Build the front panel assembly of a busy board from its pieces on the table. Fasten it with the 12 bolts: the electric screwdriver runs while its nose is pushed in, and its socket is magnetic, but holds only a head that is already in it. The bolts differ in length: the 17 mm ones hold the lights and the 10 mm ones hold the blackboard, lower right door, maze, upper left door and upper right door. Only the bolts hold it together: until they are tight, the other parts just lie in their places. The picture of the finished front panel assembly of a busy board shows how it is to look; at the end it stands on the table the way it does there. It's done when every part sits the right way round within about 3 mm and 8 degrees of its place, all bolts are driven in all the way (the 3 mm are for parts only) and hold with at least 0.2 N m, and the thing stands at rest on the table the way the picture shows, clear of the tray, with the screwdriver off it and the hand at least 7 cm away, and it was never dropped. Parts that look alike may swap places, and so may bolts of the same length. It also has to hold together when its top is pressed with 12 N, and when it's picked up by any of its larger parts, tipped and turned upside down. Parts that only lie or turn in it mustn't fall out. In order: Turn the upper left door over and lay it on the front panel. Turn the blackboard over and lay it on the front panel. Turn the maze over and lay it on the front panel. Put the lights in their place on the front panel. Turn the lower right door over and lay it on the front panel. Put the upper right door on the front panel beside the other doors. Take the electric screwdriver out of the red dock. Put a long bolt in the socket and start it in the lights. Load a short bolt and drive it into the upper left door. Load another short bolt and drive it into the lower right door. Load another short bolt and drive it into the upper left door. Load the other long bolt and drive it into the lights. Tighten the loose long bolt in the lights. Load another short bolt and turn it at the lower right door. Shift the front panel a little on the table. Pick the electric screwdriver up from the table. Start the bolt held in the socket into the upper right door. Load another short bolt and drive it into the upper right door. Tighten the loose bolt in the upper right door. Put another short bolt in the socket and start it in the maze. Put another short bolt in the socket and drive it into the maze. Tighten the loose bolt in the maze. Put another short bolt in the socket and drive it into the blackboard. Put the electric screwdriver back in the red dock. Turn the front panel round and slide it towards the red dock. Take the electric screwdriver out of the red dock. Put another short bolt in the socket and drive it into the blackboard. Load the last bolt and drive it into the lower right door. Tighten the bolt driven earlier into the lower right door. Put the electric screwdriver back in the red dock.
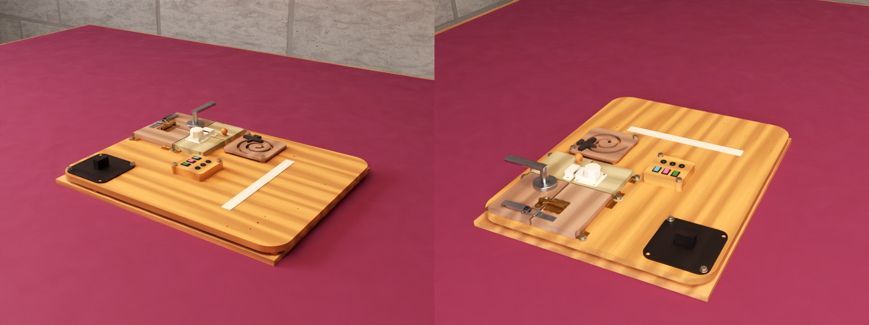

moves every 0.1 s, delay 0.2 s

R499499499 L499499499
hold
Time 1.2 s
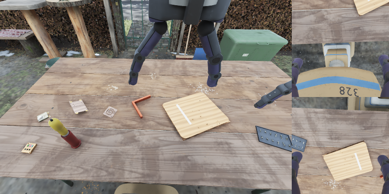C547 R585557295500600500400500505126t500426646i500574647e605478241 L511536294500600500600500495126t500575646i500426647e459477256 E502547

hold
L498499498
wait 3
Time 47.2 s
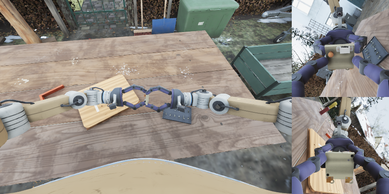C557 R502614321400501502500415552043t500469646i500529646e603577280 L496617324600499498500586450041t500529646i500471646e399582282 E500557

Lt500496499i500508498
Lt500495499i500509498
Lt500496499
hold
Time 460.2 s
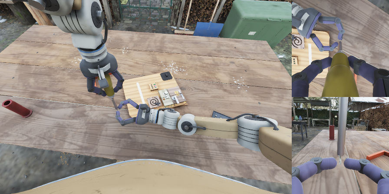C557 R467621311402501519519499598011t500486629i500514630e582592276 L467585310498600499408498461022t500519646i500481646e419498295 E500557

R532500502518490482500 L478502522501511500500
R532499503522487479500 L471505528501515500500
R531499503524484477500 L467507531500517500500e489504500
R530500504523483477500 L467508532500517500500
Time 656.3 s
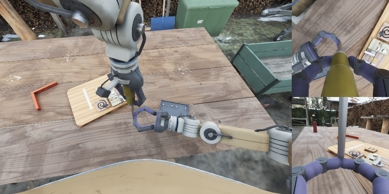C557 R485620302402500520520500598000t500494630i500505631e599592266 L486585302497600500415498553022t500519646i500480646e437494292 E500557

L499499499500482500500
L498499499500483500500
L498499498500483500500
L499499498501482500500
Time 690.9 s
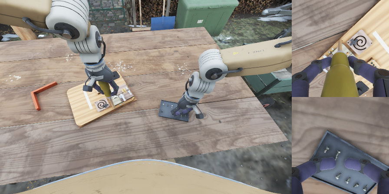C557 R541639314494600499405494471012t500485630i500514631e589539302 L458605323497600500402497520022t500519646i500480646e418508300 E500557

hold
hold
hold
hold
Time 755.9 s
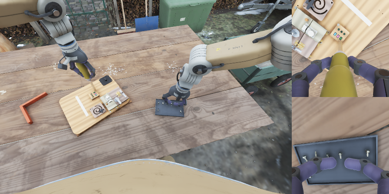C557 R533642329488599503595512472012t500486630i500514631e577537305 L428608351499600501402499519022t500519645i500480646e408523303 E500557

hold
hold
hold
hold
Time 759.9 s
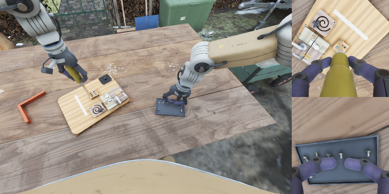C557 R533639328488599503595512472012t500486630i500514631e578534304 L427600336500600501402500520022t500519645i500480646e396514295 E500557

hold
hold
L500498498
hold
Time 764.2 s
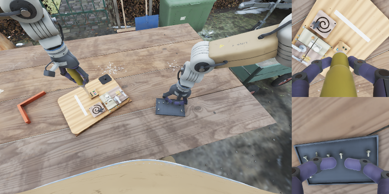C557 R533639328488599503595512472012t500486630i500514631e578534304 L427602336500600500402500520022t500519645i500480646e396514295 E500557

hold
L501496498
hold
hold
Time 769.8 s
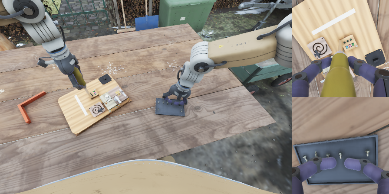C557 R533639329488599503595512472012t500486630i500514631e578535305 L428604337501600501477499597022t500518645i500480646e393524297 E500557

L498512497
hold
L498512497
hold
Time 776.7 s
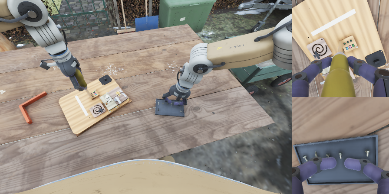C557 R533640329488599503595512472012t500486630i500514631e577536305 L427607337501600501477500597022t500518645i500480646e394528298 E500557

hold
hold
hold
hold
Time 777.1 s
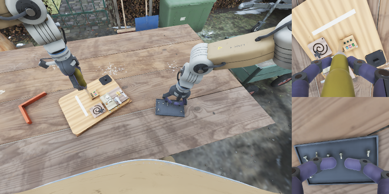C557 R533640328488599503595512472012t500486630i500514631e578535304 L428606336501600500477500597022t500518645i500480646e394526297 E500557

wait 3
Lt500476489i500537480
Lt500482493i500529487
L500499498t500488496i500520492e502497501
L500498498t500491497i500516495
L501497498t500493498i500512496e503494501
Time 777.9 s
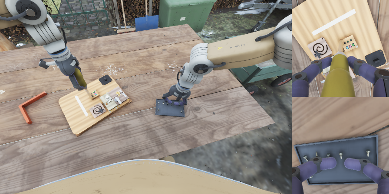C557 R533640328488599503595512472012t500486630i500514631e578535304 L428606336501600500477500597022t500518645i500480646e394526297 E500557

L501496499t500494498i500510497
Lt500495499i500508498e505494501
L501497498500500501500t500496499i500506498
L501497498500500503500i500506498e509494503
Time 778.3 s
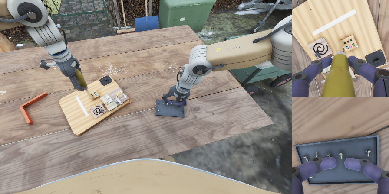C557 R533642328488599503595512472012t500486630i500514631e578537304 L428607336501600500477500597024t500520646i500479647e394526297 E500557

L501497499500500505500t500497499i500505498
L502497499500500505500i500504498e514493505
L501498499500500505500
L501499498500500504500i500504499e511495504
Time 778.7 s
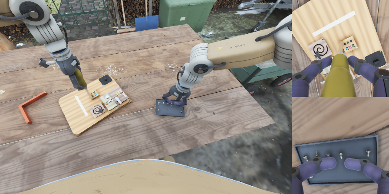C557 R533640328488599503595512472012t500486630i500514631e578535304 L428605336497600500477500597025t500520646i500479647e397521297 E500557

hold
L500500498t500498499e505496501
L500501499
L500501499e505498501
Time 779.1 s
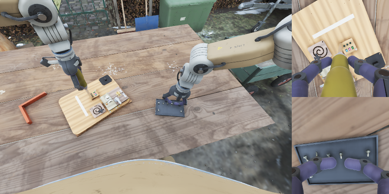C557 R533641328488599503595512472012t500486630i500514631e578536304 L428605336492600500477498597025t500520646i500479647e400519298 E500557

L500502499i500503499
hold
hold
L500501498
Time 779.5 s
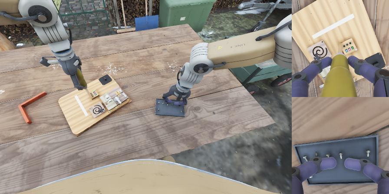C557 R533640328488599503595512472012t500486630i500514631e578535304 L428605336492600500477498597025t500520646i500479647e401517298 E500557

hold
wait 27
Lt500499500i500501500e504498501
Lt500501500i500499500
Lt500503500i500497500
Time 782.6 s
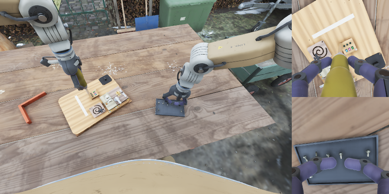C557 R533640328488599503595512472012t500486630i500514631e578535304 L428605336492600500477498597025t500520646i500478647e401517298 E500557

L501500498500500499500t500501500i500499500
L501500498501500498500t500502500i500498500
L501501499501500498500t500505500i500496500
L501501499500500498500
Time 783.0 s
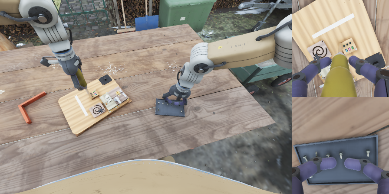C557 R533640328488599503595512472012t500486630i500514631e578535304 L428605336493600500477498597029t500522646i500477647e401516298 E500557

L501501499500500498500
hold
hold
L501500498t500496500i500505500
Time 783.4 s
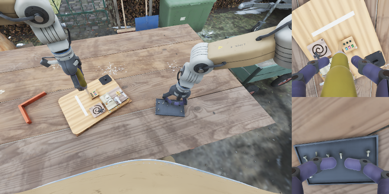C557 R533640328488599503595512472012t500486630i500514631e578535304 L429605337496600501477498597037t500527646i500473647e399516297 E500557

Lt500495500i500506500
Lt500495500i500506500
Lt500495500i500506500
Lt500495500i500501499
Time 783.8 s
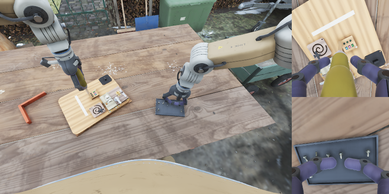C557 R533640328488599503595512472012t500486630i500514631e578535304 L429605336496600501477498597034t500525646i500475647e399516297 E500557

Lt500497499i500506498
Lt500486494i500524490
Lt500475488i500539480
Lt500470484i500545473
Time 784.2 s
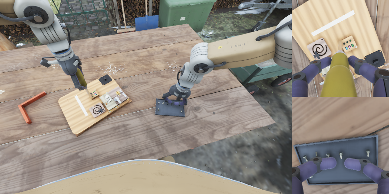C557 R533640328488599503595512472012t500486630i500514631e578535304 L429605336496600501477498597026t500521646i500478647e399516297 E500557

hold
Lt500470484
hold
hold
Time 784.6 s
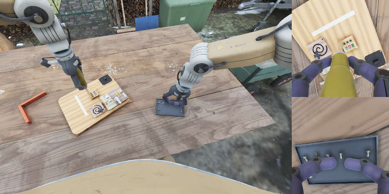C557 R533640328488599503595512472012t500486630i500514631e578535304 L429605336496600501477499597022t500519645i500480646e399516297 E500557

hold
hold
hold
hold
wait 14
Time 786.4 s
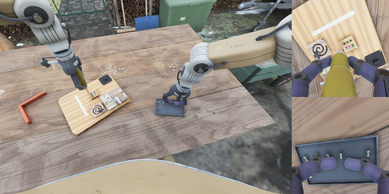C557 R533640328488599503595512472012t500486630i500514631e578535304 L429605336496600501477499597022t500519645i500480646e399516297 E500557

hold
hold
hold
hold
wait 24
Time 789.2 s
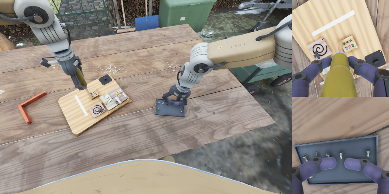C557 R533640328488599503595512472012t500486630i500514631e578535304 L429605336496600501477499597022t500519645i500480646e399516297 E500557

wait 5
R500498499500498500500
R500498499501494499500
R501498499501487497500
R501499499500479495500e487502501
R500499500500474494500
R500499500500473494500e482502501
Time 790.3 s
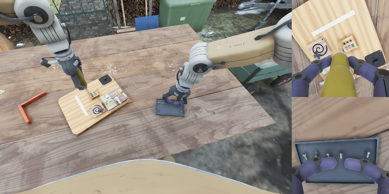C557 R533640328489599503597511478012t500486630i500514631e576534304 L429605336496600501477499597022t500519645i500480646e399516297 E500557

R501499500500476494500
R501499499500483496500
R501499499500490498500
hold
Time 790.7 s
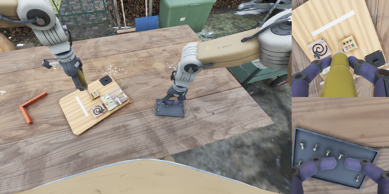C557 R534642329498600499598502519012t500486630i500514631e570536305 L429607337496600501477499597022t500519645i500480646e399517298 E500557

hold
hold
hold
hold
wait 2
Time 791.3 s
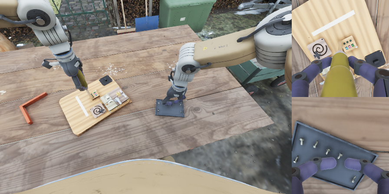C557 R534642329500600499596501528012t500486630i500514631e568536305 L429607337496600501477499597022t500519645i500480646e399517298 E500557

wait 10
R500499499500503500500
R500498499500509502500
R501498498500517505500
R501499498500526507500
R501500498500528507500
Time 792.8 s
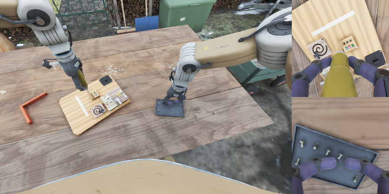C557 R534641329498600499598503519012t500486630i500514631e569536305 L429607337496600501477499597022t500519645i500480646e400517298 E500557

R501499498500523506500
R500499499500515504500
R500499499
hold
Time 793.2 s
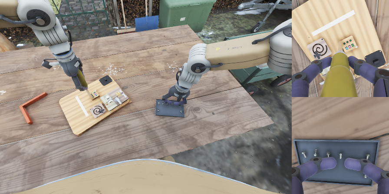C557 R533642329489599502598512483012t500486630i500514631e578539304 L429607337496600501477499597022t500519645i500480646e399517298 E500557

R500498499500500500500
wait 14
R501500499
R501502499500499500500
R501504499500498500500
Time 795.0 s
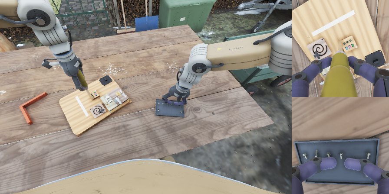C557 R533642329488599502597512480012t500486630i500514631e579539304 L429607337496600501477499597022t500519645i500480646e399517298 E500557

R500504499500498500500
R500504499500498500500
R500503499
R500502499
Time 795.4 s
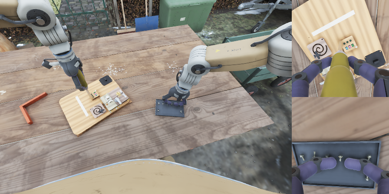C557 R533644329488599501598512482012t500486630i500514631e578541304 L429607337496600501477499597022t500519645i500480646e399517298 E500557

R500501499
R501501498
R501502498
R500502499
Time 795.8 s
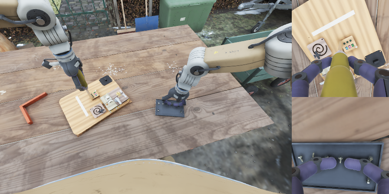C557 R533645329488599501598512483012t500486630i500514631e578542304 L429607337496600501477499597022t500519645i500480646e399517298 E500557

R500498499 L500499499
hold
Ri500501501
hold
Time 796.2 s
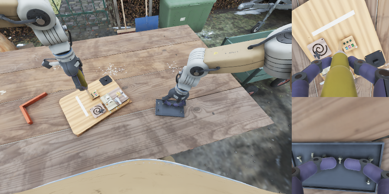C557 R533645329488599501598512483011t500486630i500514630e578542304 L429607337496600500477499597022t500519645i500480646e399517298 E500557

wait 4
R500501499t500503499i500497499
R500502499t500503498i500496498
R500502499t500503498i500496498
Rt500502499i500497499
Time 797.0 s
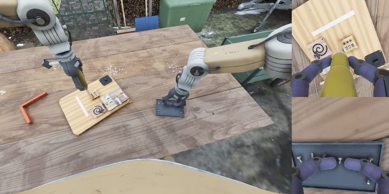C557 R533646329488599501598512483011t500486630i500513630e578542304 L429607337496600500477499597022t500519645i500480646e399517298 E500557

hold
R500500499i500500501
Rt500501500i500499501
R501501499i500498501
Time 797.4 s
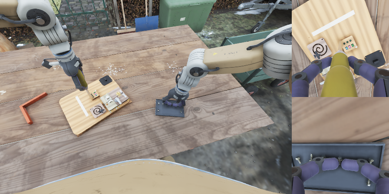C557 R533646329488599501598512483003t500489629i500509628e578543304 L429607337496600500477499597022t500519645i500480646e399517298 E500557

Rt500502500
hold
R499501499500500501500i500499501
Rt500501500i500498501
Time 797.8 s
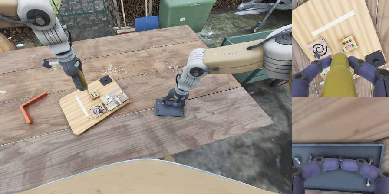C557 R533646329488599501598512483001t500490629i500508628e578543304 L429607337496600501477499597022t500519645i500480646e399517298 E500557

hold
Rt500501500
Ri500498500
R500501499t500502499
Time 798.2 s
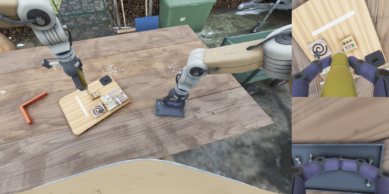C557 R533646329488599501598512483000t500492629i500507628e578543304 L429607337496600500477499597022t500519645i500480646e399517298 E500557

hold
hold
R501500499500500500500t500501500
R502498498500500499500
R504498498499500496500
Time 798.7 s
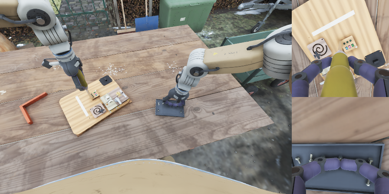C557 R533646329488599501598512483000t500492629i500507628e578543304 L429607337496600500477499597022t500519645i500480646e399517298 E500557

R507497498499500493500t500502499i500498499
R510497498499500492500
R511498497499500491500
R509499497499500491500
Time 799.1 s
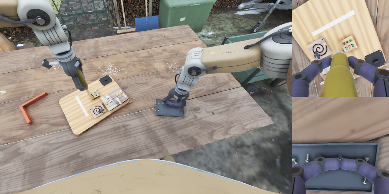C557 R535646328492600500598508483000t500492629i500507629e575542304 L429607337496600500477499597022t500519645i500480646e399517298 E500557

R507499498499500493500
R504499498t500501500i500499500
R502499499500500499500t500499500i500501500
Rt500497500i500502500
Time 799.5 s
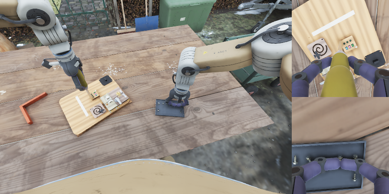C557 R539646328506600498598494483000t500492629i500507628e570541305 L429607337496600500477499597022t500519645i500480646e399517298 E500557

Ri500503501
R500499498t500497501i500503502
Ri500503502
Rt500496501i500505501
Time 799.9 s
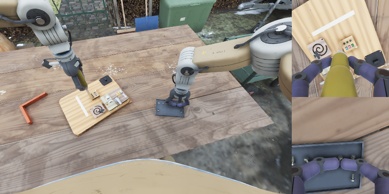C557 R540646328507600498598493483002t500490629i500508629e569541305 L429607337496600500477499597022t500519645i500480646e399517298 E500557

Ri500504500
Rt500496501
Rt500497501
R501497499t500497501
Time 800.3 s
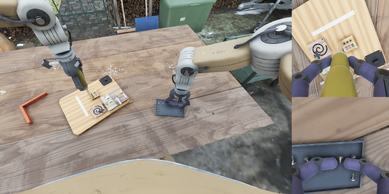C557 R540646328507600498598493483009t500487629i500513630e569541305 L429607337496600500477499597022t500519645i500480646e399517298 E500557

R501495499 Li500543474
R500492499t500499500
R500490499t500501500
R501491499t500502500
hold
